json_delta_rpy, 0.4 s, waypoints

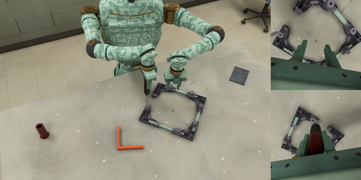R 540 54 213, -1 3 -100, -96 -29 0, 32. L 518 200 151, -1 0 -100, 0 100 0, 46. Base. Camera 1340 -66 1086, -66 5 -75, 7 100 0

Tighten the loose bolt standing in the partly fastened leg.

{"right": {"position": {"x": -3.3, "y": 1.5, "z": 0.4}, "rotation": {"roll": -0.5, "pitch": -0.3, "yaw": 0.0}, "grip": 0.00}, "left": {"position": {"x": 0.0, "y": -0.2, "z": 0.0}}, "base": {"forward": 0.0, "left": -0.1, "turn_left": 0.0}}
